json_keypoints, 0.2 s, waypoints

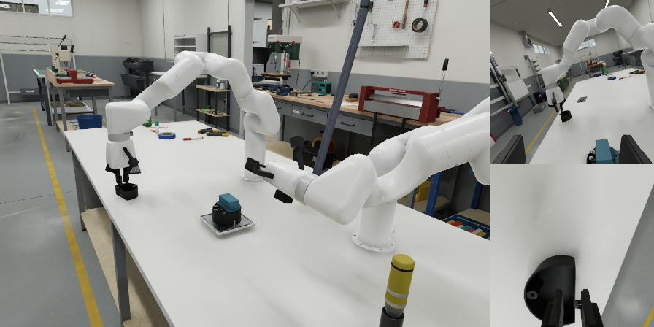R 636 -374 846, 0 0 -100, 97 24 0, 18. L 397 195 1023, 14 -99 9, -95 -16 -28, 89. Camera 909 894 1305, -52 -80 -30, -84 54 3
{"right": {"points": [636.2, -374.0, 965.6, 617.9, -378.5, 845.6, 654.8, -369.2, 845.6]}, "left": {"points": [380.7, 313.1, 1011.9, 345.5, 186.1, 1007.6, 448.7, 203.3, 1038.4]}}

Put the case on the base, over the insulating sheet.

{"right": {"points": [638.0, -376.5, 965.8, 619.5, -380.9, 845.8, 656.5, -371.9, 845.8]}, "left": {"points": [380.7, 313.1, 1011.9, 345.5, 186.2, 1007.7, 448.7, 203.4, 1038.5]}}
